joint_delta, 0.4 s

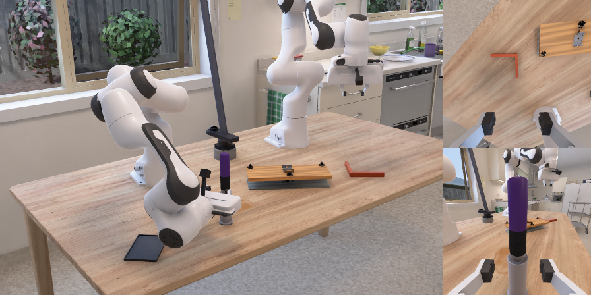R joints -55 64 36 89 26 111 42, 538 -423 131, -46 88 10, 89 46 0, 58. L joints 34 -21 -20 140 -8 60 -20, 480 261 330, 0 0 -100, -64 -77 0, 55. Camera 1762 -1279 768, -77 55 -31, 59 81 -2

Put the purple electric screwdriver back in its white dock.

R506523495445497534513500
